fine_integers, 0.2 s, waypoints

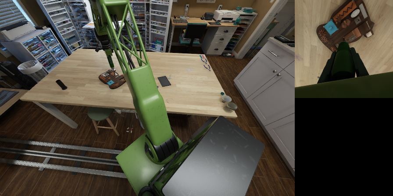R 860 -143 193, 1 0 -100, 98 -22 1, 37. Base. Camera -2 145 710, 48 -41 -78, -65 -76 0
86010,-14268,19295,24490,19597,185,3700,0,0,0

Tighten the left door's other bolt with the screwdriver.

86010,-14268,19417,24486,19597,197,2868,12,10,-2
